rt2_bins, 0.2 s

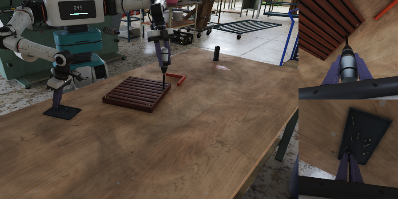R 479 -247 20, -23 -26 -94, 74 -67 1, 5. L 614 289 183, 34 0 -94, 0 100 0, 37. Base. Camera 1524 -322 559, -77 44 -47, 49 87 0

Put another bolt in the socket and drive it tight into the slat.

0 127 127 127 148 111 127 240 128 128 130 128 128 128 254 128 128 128
